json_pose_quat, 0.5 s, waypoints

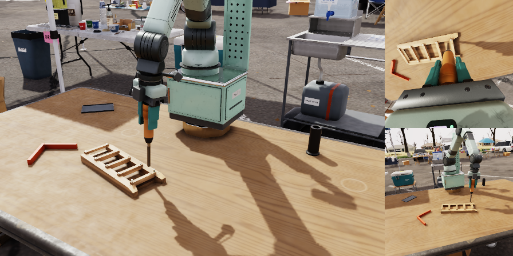R 461 60 206, 2 -10 -99, 27 96 -10, 34. Camera 1232 675 616, -78 -47 -40, -52 86 0
{"arm": {"position": [0.461, 0.060, 0.206], "rotation": [0.015, 0.136, 0.989, -0.051], "gripper": 0.034}}

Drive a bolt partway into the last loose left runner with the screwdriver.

{"arm": {"position": [0.460, 0.057, 0.205], "rotation": [0.029, 0.138, 0.990, -0.001], "gripper": 0.000}}
